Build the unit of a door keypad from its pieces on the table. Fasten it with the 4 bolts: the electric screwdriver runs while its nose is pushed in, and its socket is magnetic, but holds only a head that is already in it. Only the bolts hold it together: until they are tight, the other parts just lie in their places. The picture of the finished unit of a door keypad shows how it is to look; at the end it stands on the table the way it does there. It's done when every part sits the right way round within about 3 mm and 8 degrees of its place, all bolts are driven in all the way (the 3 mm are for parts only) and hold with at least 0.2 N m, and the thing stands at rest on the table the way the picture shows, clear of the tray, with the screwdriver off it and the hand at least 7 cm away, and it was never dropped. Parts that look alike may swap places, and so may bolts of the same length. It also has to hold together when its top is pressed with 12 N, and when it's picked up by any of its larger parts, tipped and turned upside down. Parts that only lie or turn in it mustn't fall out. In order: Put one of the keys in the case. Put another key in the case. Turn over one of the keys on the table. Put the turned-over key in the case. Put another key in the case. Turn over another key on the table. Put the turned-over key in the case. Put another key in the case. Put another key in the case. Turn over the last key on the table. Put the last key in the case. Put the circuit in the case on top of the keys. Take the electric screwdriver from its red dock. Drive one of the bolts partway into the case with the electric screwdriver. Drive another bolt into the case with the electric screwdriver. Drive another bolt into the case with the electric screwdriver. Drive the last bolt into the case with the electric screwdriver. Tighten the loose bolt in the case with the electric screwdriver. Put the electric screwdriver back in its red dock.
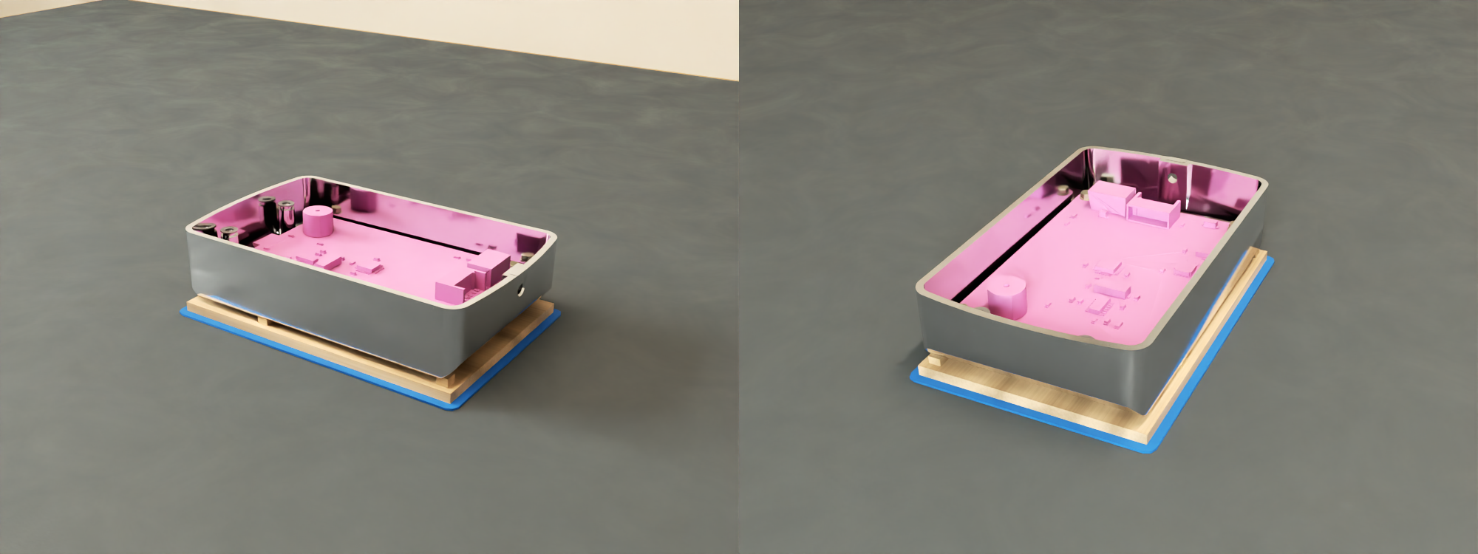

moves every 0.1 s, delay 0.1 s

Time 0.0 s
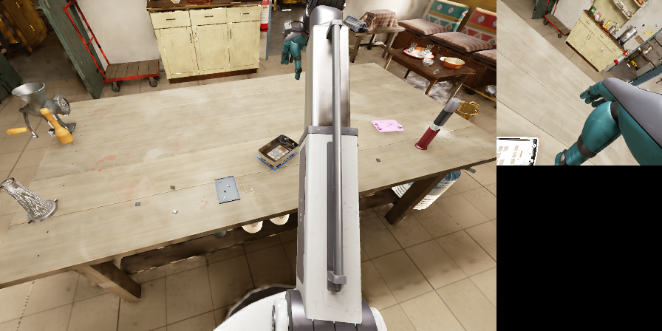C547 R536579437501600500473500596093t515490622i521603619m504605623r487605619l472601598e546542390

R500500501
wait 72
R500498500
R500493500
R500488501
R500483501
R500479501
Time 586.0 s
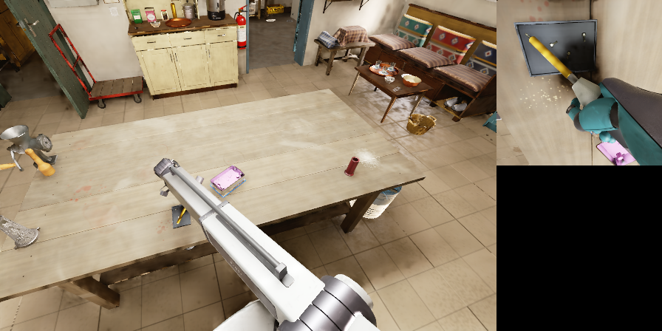C547 R445720391585541466473588538000t535565603i519532576m505529574r492525572l480528572e429667383

R498499497
R498499497
R499500498i501498475
R499500499
hold
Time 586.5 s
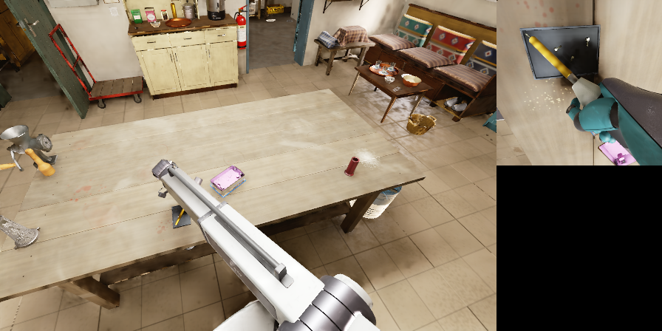C547 R444720390585541466473588538000t536565603i519532576m506529574r492525572l480528572e428667381

hold
Rm500502486
hold
hold
hold
Ri500498475
hold
Rm499502486
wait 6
Rm500502486
hold
hold
hold
hold
Rm501501486
hold
hold
R501499499
R503499497501503500500
R505499495501506500500
R506499493501508499500
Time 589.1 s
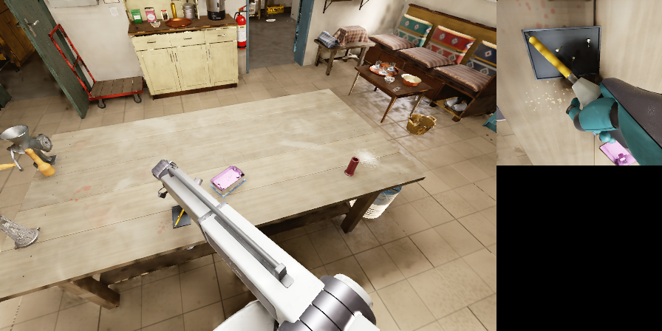C547 R444720389584541464474588539000t536565603i519532576m506529574r492525572l480528572e429667381

R506499492501508499500m500502486
R505500494501507500500
R504500497501505500500i499498475
R502500499
hold
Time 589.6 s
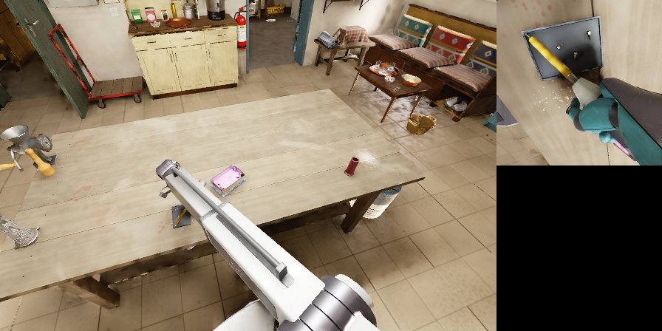C547 R446720385579541455479588542000t536565603i519532576m506529574r492525572l480528572e432667381

hold
hold
Ri500498475m499502486
hold
hold
hold
hold
Rm500502486
Ri501498475
hold
hold
hold
Rm501501486
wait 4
Ri500498475
hold
Rm500502486
hold
R499499501501499500500
R498499502502497500500
R498500504504495502500
R499501505505493505500
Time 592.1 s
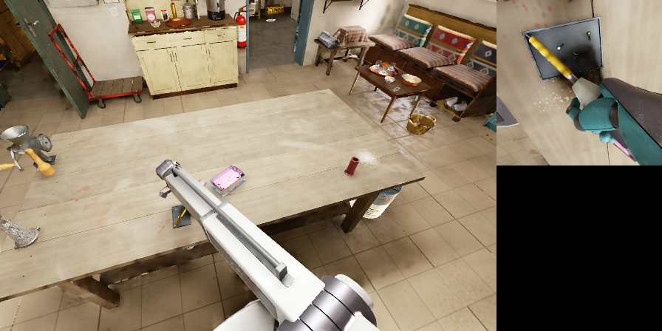C547 R446720386580542457477588542000t536565603i519532576m506529574r492525572l480528572e431666380

R499502504506493507500
R499503504507494508500m499502486
R499503503507494509500
R500502503507494509500
R500502503507494508500
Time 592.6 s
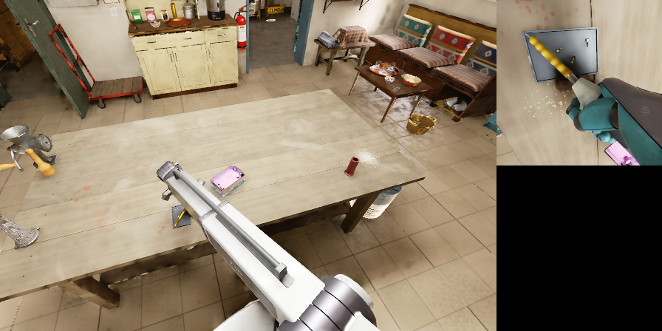C547 R445722388578555469462580546000t536565603i519532576m505529574r492525572l480528572e435664375

R499502503507494509500
R499502504507494509500
R500502504507494509500m500501487
R499502504507494509500
R499502503506495508500t499510493
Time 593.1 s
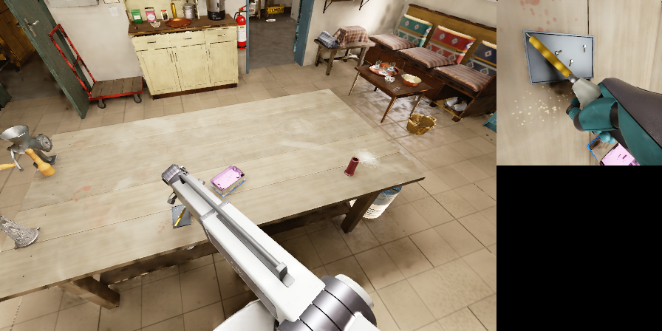C547 R444724391570570485443566549000t536565603i519532576m505529574r492525572l480528572e444662368

R499501502505496506500
R499501502504497504500m501502487
Ri499499476
Rt498510494
hold
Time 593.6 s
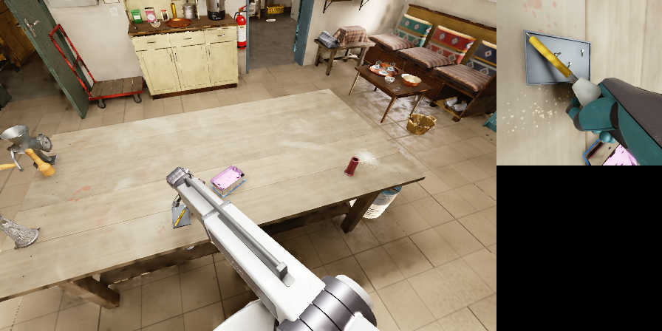C547 R443725392564576493436558549000t536565602i519532576m506529574r492525572l480528572e446662366

hold
hold
Ri500498476r499501478
hold
Rt497510493m500501487
hold
hold
Rr500501478
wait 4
Ri501498476
Rt498510494r500501478
hold
hold
hold
Rm499502487
hold
Ri500498476
R501500500502500501500
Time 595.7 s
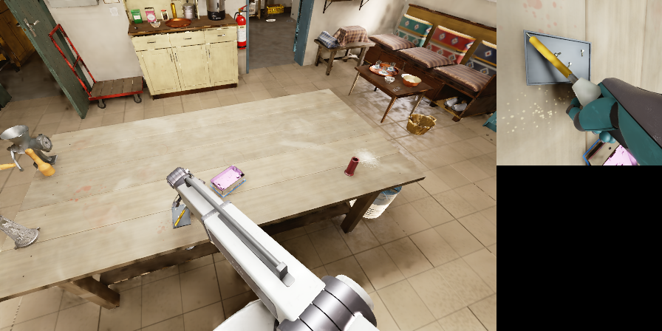C547 R443725392564577493436558549000t536565602i519532576m505529574r492525572l480528572e446662366

R501500501504499503500
R500501502505496505500m500501487
R498501503506494507500
R498502503507494509500
R497502504508494510500m501502487
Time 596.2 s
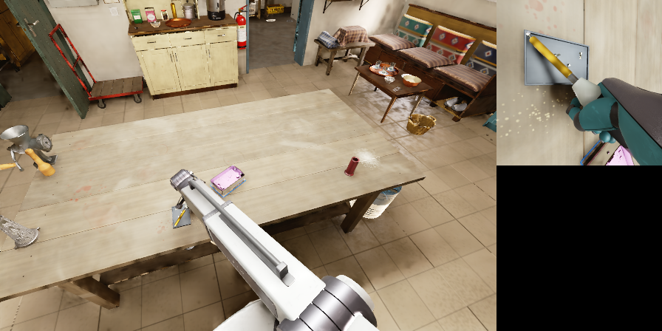C547 R442725393557582501428549549000t536565602i519532576m505529574r492525572l480528572e450662363

R497501504508493510500
R497501504508493509500
R497501504508493509500
R497501503508493510500
R497501503508494510500
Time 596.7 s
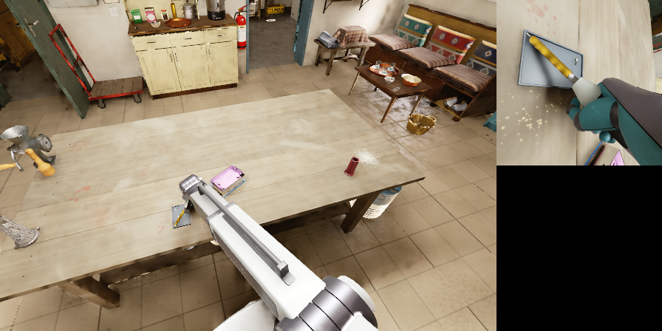C547 R439727396539590519414527544000t536565602i519532576m506529574r492525572l480528572e460664358

R497500502507494508500r501501478
R498500502506495506500
R499500501504497504500
hold
Rm500501487r500501478
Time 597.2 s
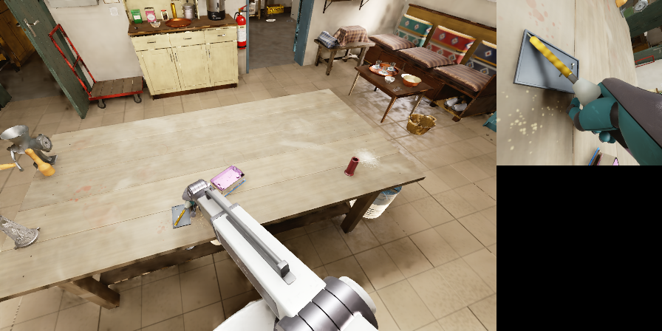C547 R437727397528592528410515540000t536565602i519532576m506529574r492525572l480528572e464666356

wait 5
Ri499499476
hold
hold
hold
Ri500498476
hold
hold
Rt498510493r499501479
hold
hold
Ri501498476
Rm499501487
Rr500501479
hold
hold
Rm500501487
hold
hold
Ri500499476
Rm501501487
Rr501501479
hold
hold
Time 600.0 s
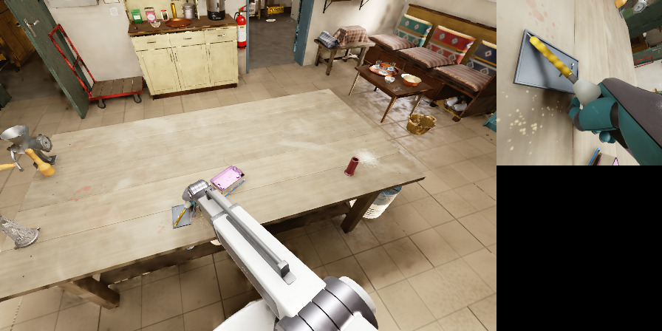C547 R437727397527592528409515540000t536565602i519532576m506529574r492525572l480528572e465666356

R501499499500501498500
R503499498499502497500
R504499498497503494500
R504499497495505492500r500501479
R504498497495506490500
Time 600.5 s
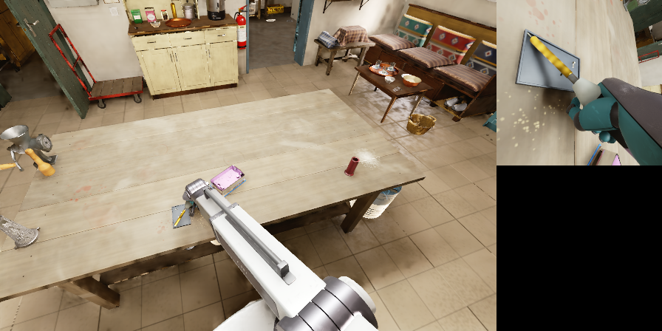C547 R439727396535591522413523544000t536565602i519532576m506529574r492525572l480528572e462665356

R504498497494506490500
R504498497494506489500
R504498497493506489500m500502487
R504498497493506489500
R504498496494506489500
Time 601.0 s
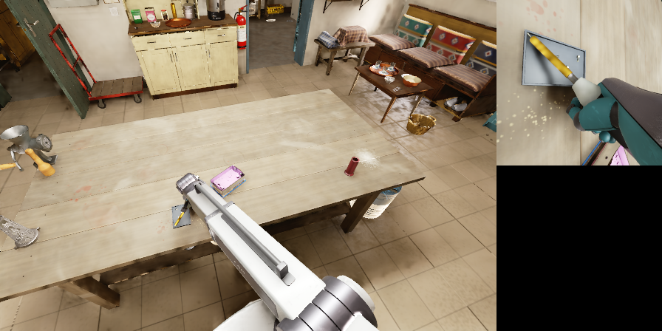C547 R441726393550586508423541549000t536565602i519532576m506529574r492525572l480528572e456663360

R503498496494506490500
R503498497494506490500r499501479
R502498498496505492500
R501498498497503494500
hold
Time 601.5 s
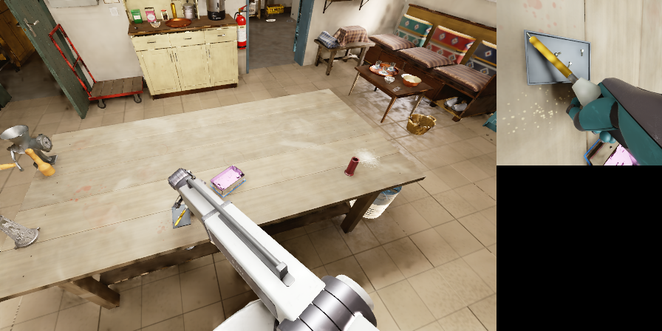C547 R443725391563577493436557551000t536565602i519532576m506529574r491525572l480528572e448662365

R500499500
R500499500501500499500m499501487
hold
Rr500502480
hold
Rm500501487
hold
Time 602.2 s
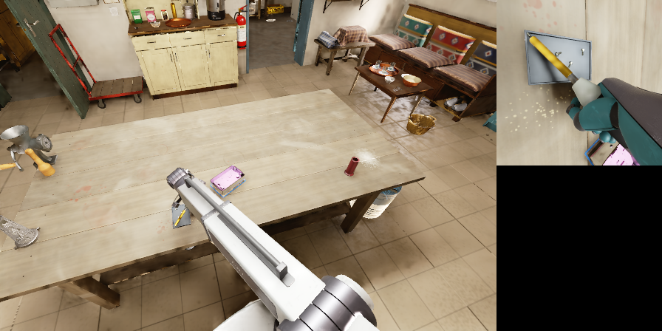C547 R443724391564576492437558551000t536565602i519532576m506529574r492525572l480528572e447662365

hold
hold
Rm501501487
Rr501502480
hold
hold
hold
hold
hold
Rr500501480
hold
hold
Rm500501487
hold
Rr499501480
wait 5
Rr500502480
hold
hold
R500499500500500498500
R500498500498501496500
R501498499497503495500
R501497498496504493500
R501496497495505492500r500502480
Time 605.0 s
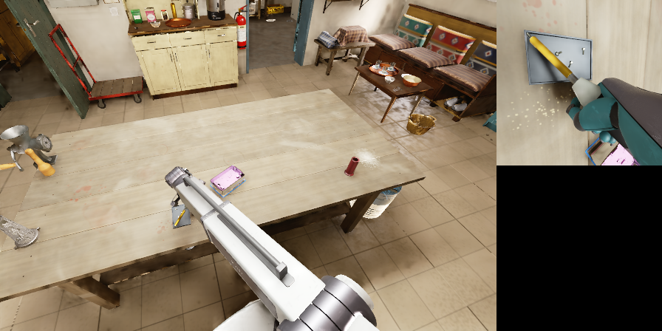C547 R443724390567573488441563550000t536565602i519532576m506529574r492525572l480528572e445662367

R501496497495506491500
R502497497494506491500
R501497497494506491500
R501496497494506491500
R501495496494505490500
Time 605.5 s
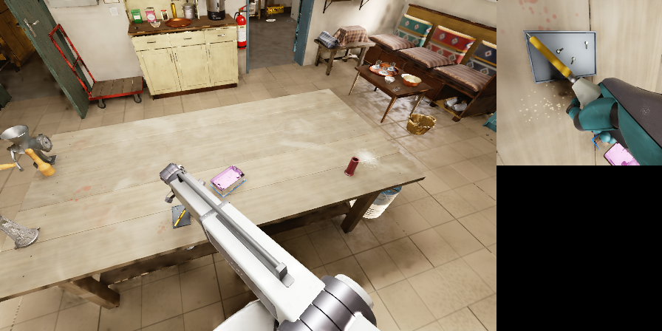C547 R445722388576559472458577548000t536565602i519532576m506529574r492525572l480528572e437664374

R500496497494505490500
R500496497494506491500
R500496498495505492500
R501497498496504494500m499501488r501502480
R501498499497503496500
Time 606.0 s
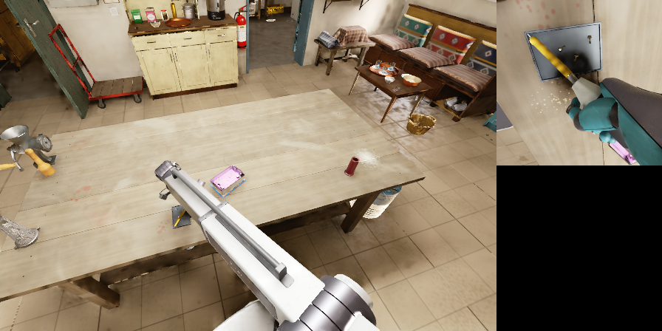C547 R445720386580544460474586544000t536565602i519532576m506529574r492525572l480528572e431666378

hold
hold
hold
Rm500501488r500501480
hold
hold
Rm501501488
hold
hold
Rl503500473
hold
Rr500502480
hold
hold
Rr499501480
hold
Rm500501488
Rl502499474
hold
hold
Rr500502480
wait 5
Rt497510494m499501488
hold
Rr500502480
hold
hold
Rm500501488
hold
R500499502501499500500
R500498503501498500500m501501488
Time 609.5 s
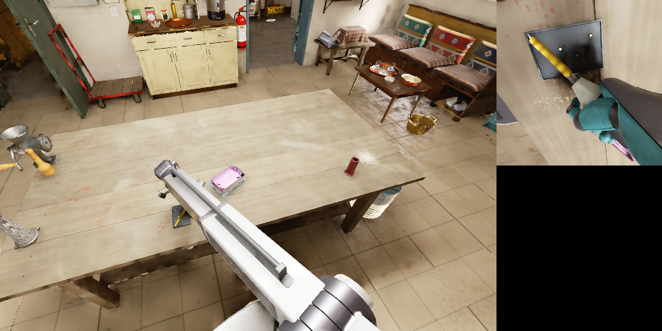C547 R445719385581540457478588541000t536565602i519532576m505529574r492525572l480528572e430667380

R500496504l503500473
R501494504t498510494r501502480
R503492506
R505492507
R506492509
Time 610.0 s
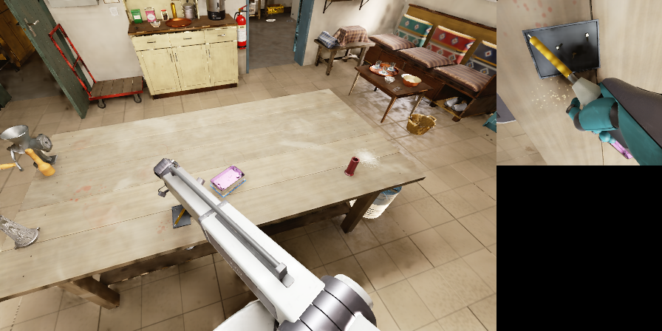C547 R446717387582540458478588541000t536565603i519532576m506529574r492525572l480528572e430665381

R506492509t498510493
R505494508r500502480
R504496506
hold
R501498501
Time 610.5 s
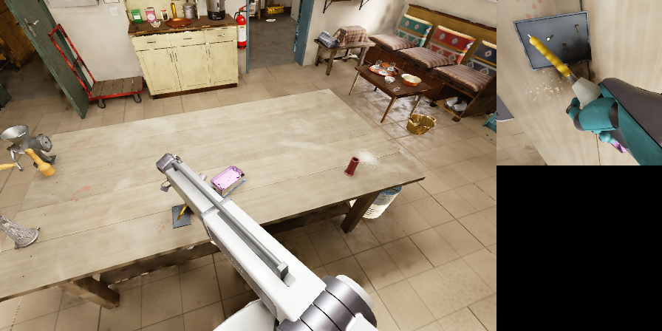C547 R448714391581540458478588541000t536565602i519532576m506529574r492525572l480528572e432663385

Rl502499474
Rr499501480
Rm500501488
R501499501
hold
hold
hold
hold
Rr500502480
hold
hold
Rm499501488
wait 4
Rm500501488
hold
hold
Rm501501488
Rl503500473
Rr501502480
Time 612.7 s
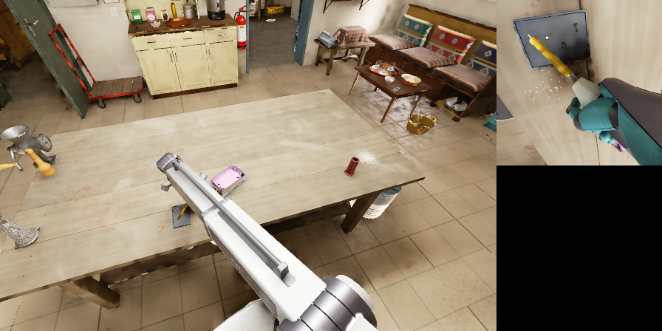C547 R448714391582540458478588541000t536565602i519532576m505529574r492525572l480528572e432663385

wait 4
Rr500502480
hold
hold
hold
Rm500501488r499502480l502499474
hold
R501498501
R503495504502500499500
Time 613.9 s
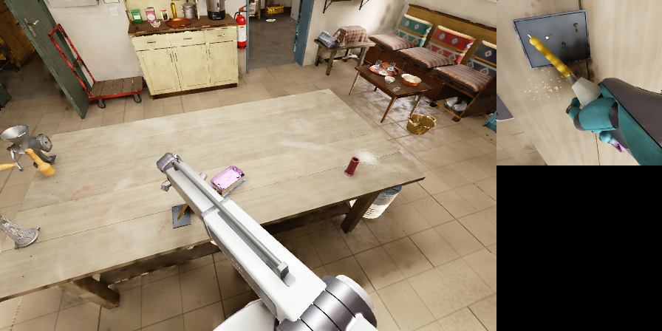C547 R448714391582540458478588541000t536565602i519532576m506529574r492525572l480528572e432662385

R505490507505500497500
R508484512510501495500
R511479516513501492500
R513476519515501490500
R514475519516501490500i499499476
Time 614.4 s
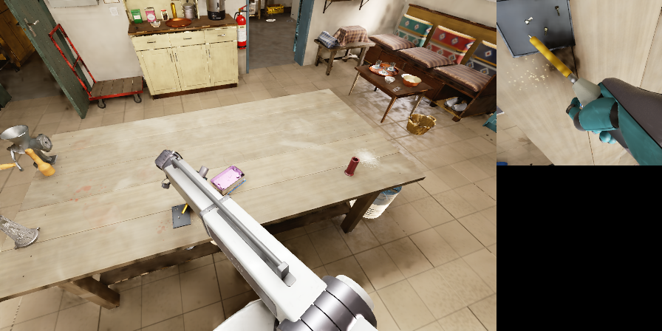C547 R453706398585537463489582556000t536565602i519532576m506529574r492525572l480528572e432658384

R513475519517501490500r500502481
R513477519517501489500m499501487
R512478519516500489500
R511479518516500489500i500498476
R510480517516500489500
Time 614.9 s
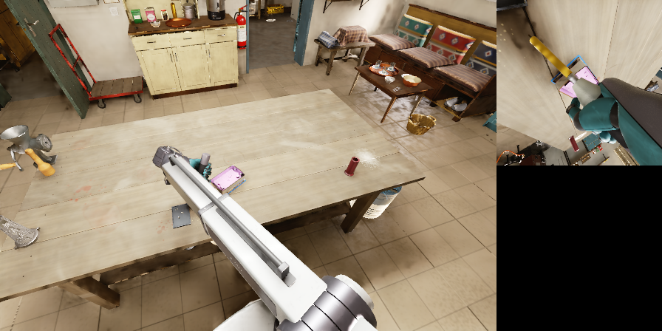C547 R459695407591530470503565576000t536565602i519532576m505529574r492525572l480528572e431654384

R509481517516500488500
R508482518516500488500m500501488
R507484518516499488500
R507486516515499489500m501501488
R507488514514499490500i501499476
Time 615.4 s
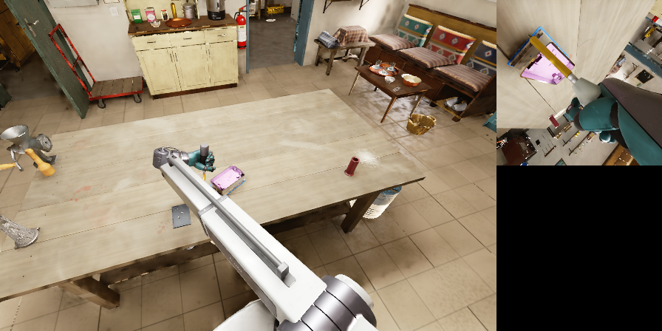C547 R463685416596518477515539591000t536565602i519532576m505529574r492525572l480528572e429656384

R506491511511499492500l503500473
R504494508507499495500
R503496504504499498500
R502498502r501502481
R501499501500499500500
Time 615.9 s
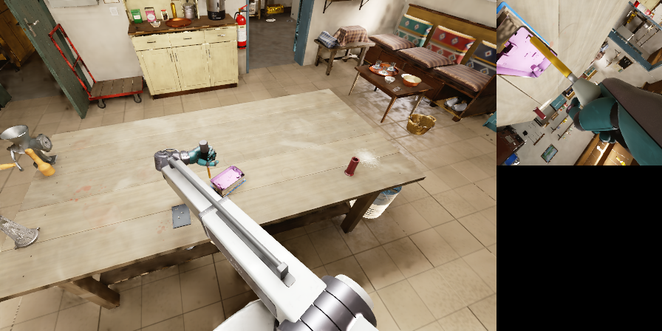C547 R465681420597511480517523596000t536565602i519532576m506529574r492525572l480528572e429660385

Ri500499476
hold
hold
Rr500502480
Rm500501488
hold
Rr499502481l502499474
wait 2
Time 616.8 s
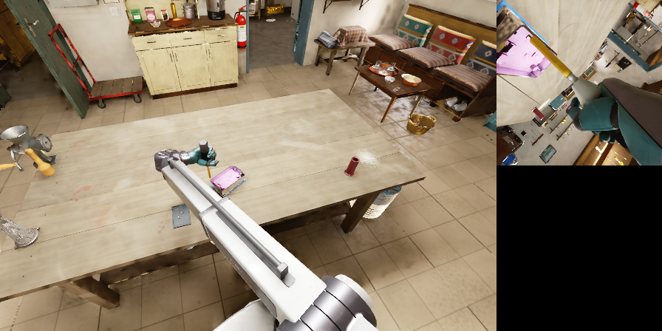C547 R465681420598510480517523596000t536565602i519532576m506529574r492525572l480528572e429661385

hold
hold
hold
hold
Rm499501488
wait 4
Rm500501488r500502481
hold
hold
Rt497510494i499499476m501501488l503500474
hold
hold
hold
Ri500499476
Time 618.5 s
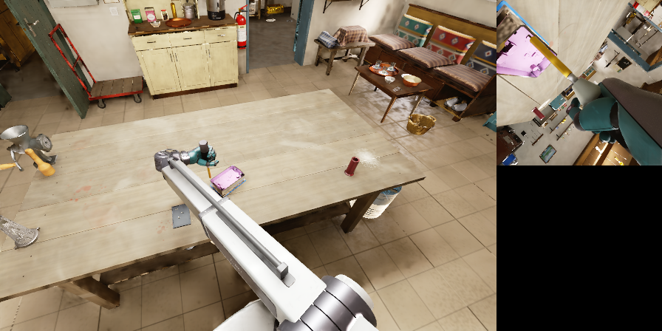C547 R465681420598510480517523596000t536565603i519532576m506529574r492525572l480528572e429661385

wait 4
R503499498t498510493i501499476
R508499495r501502481
R517500491m500500488
R526501486500501501500l502499474
R531502483
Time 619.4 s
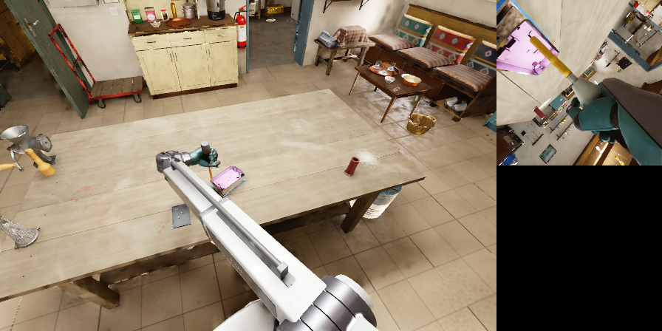C547 R468682418598510481517523596000t536565602i519532576m506529574r492525572l480528572e432661383

R531503481
R525505484499500501500r500502481
R516508490
R508509495i500499476
R504508499m499501488
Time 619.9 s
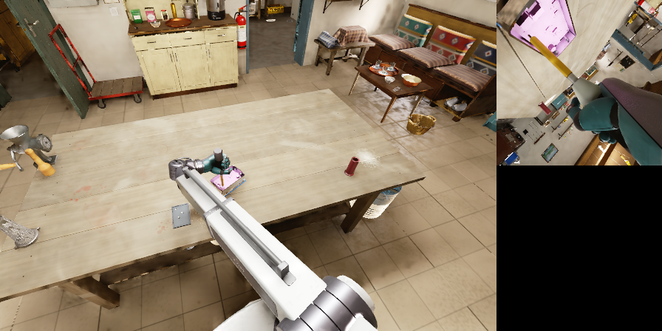C547 R481684410597510480517524595000t536565602i519532576m506529574r492525572l480528572e444662375

R502504500r499502481
R501501501
Rm500501488
hold
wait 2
Rl503500474
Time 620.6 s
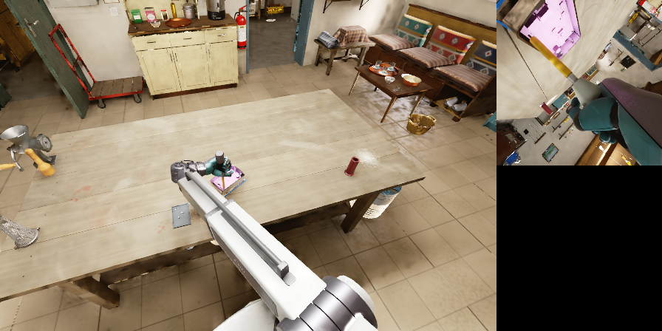C547 R482687409597510480517524595000t536565602i519532576m505529574r492525572l480528572e445664375

hold
hold
hold
Rm501501488
Rr500502481
hold
hold
hold
Rm500501488
hold
Rl502499474
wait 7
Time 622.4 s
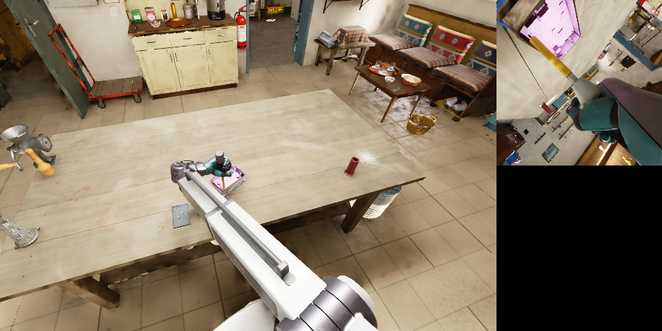C547 R482687409597510480517524595000t536565602i519532576m506529574r492525572l480528572e445664375

hold
hold
hold
hold
Rl503500474
Rm499501488r501502481
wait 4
R501500500m500501488r500502481
R501501500
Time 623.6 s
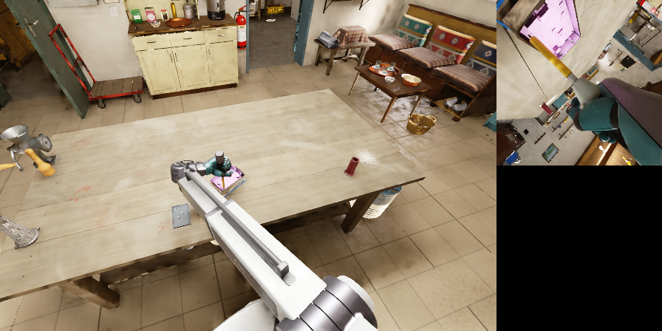C547 R482687409597510480517524595000t536565602i519532576m505529574r492525572l480528572e445664375

R501503500
R501504500
R501505500r499502481
R501505500m501502488l502499474
R501505501
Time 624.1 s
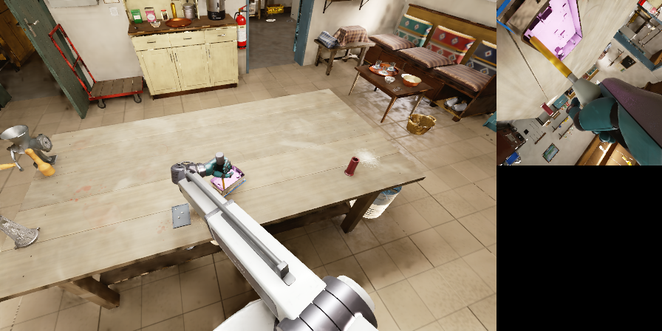C547 R482689409597510480517524595000t536565602i519532576m505529574r492525572l480528572e445666374

R501504501
hold
R500501500i499499476
R500502500m500501488
R500502500500500501500
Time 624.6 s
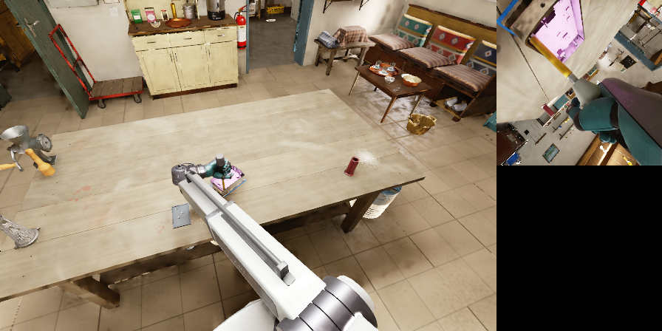C547 R482691409597510480517524595000t536565602i519532576m506529574r491525572l480528572e445668374

Rr500502481
Ri500499476
Rl503500474
hold
hold
Ri501499476
Rr501502481
Rt498509494
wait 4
Rr500502481
R500500501l502499474
R500498501
